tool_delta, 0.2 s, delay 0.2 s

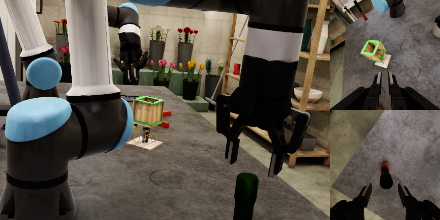R 154 208 551, 0 100 0, -83 0 55, 59. L -88 241 1330, 17 70 -69, -94 33 11, 14. Camera 439, 3 26 97, 100 -10 0

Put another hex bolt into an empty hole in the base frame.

R500500500 L424524443475482547502
